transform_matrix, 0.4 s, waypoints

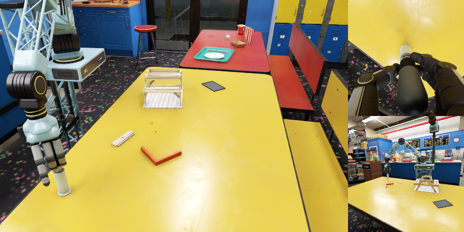R 308 -668 147, 4 -2 -100, 59 -80 4, 25, tips 0 -22 175, 30 17 178, 0 26 177, -30 94 176. Base. Camera 826 -1326 729, -12 86 -49, 99 14 -1
matrix: 0.804 0.593 0.043 0.308 0.594 -0.804 -0.018 -0.668 0.024 0.040 -0.999 0.147; gripper: 0.025; thumb: 0.000 -0.022 0.175; index: 0.030 0.017 0.178; middle: 0.000 0.026 0.177; ring: -0.030 0.094 0.176
base: 0.000 0.000 0.000

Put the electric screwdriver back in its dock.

matrix: 0.804 0.593 0.044 0.307 0.594 -0.804 -0.018 -0.667 0.025 0.041 -0.999 0.144; gripper: 0.010; thumb: 0.000 0.002 0.164; index: 0.030 -0.004 0.168; middle: 0.000 0.006 0.170; ring: -0.030 0.095 0.176
